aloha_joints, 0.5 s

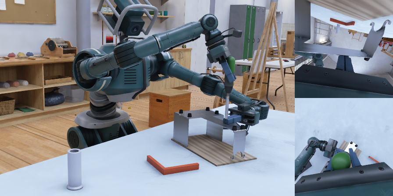R joints 106 17 -78 69 -96 87 -147, 602 -45 291, 44 16 -88, 35 -94 0, 32. L joints 75 8 -81 29 -14 79 -100, 595 -40 130, -17 -98 -5, 98 -17 0, 1. Torso joints 262. Base. Camera 1180 -1194 465, -63 75 -20, 76 65 2
[1.303, 0.140, -1.420, 0.509, -0.244, 1.370, -1.739, 0.01, 1.853, 0.294, -1.363, 1.213, -1.682, 1.526, -2.566, 0.29, 0.262, 0.000, 0.000, 0.000]

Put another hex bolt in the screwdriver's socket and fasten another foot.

[1.301, 0.137, -1.423, 0.502, -0.249, 1.372, -1.745, 0.15, 1.852, 0.293, -1.364, 1.210, -1.682, 1.525, -2.568, 0.00, 0.262, 0.000, 0.000, 0.000]
